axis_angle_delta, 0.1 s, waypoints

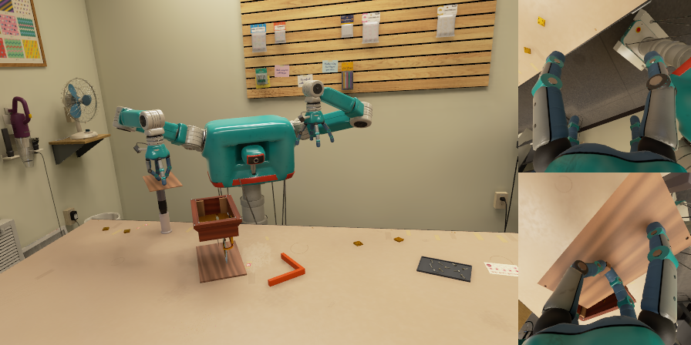R 436 -412 289, 0 0 -100, -19 98 0, 1, tips 0 -6 122, 75 0 122, 0 8 122, -75 0 122. L 364 217 346, 0 1 -100, -17 -99 -1, 126, tips 0 73 123, 73 0 123, 0 -73 123, -73 0 123. Base. Camera 1781 -316 643, -94 19 -27, 22 97 -7

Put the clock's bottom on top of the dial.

right position: 0.1 -0.4 0.0; rotation: -0.10 0.06 0.99 1.3; gripper: 0.0; thumb: 0.0 2.1 -1.6; index: 0.0 0.0 0.0; middle: 0.0 -3.2 -2.8; ring: 0.0 0.0 0.0
left position: -0.2 -0.4 0.0; rotation: -0.23 0.13 0.96 1.3
base: 2.8 0.5 -8.6
